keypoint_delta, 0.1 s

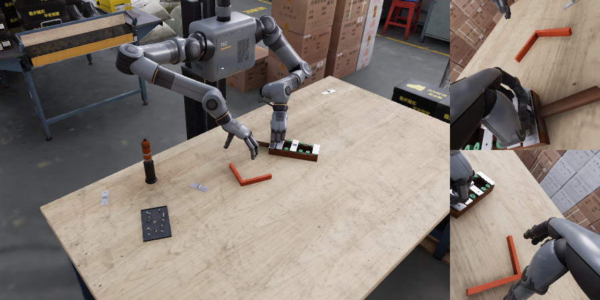R 55 858 1175, 0 100 0, 94 0 -35, 96, tips 17 -13 122, 29 106 123, 6 107 125, -18 107 121. L 211 951 1353, 0 100 0, 8 0 100, 0, tips 17 -35 108, 25 -56 109, 6 -44 69, -13 -41 61. Base. Camera 991, 0 59 81, 100 1 0

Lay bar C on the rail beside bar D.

Rt500500500i500500500m500500500r500500500 L500500500500500505500500496t500504500i500495500m500500505r500501505 B500500500
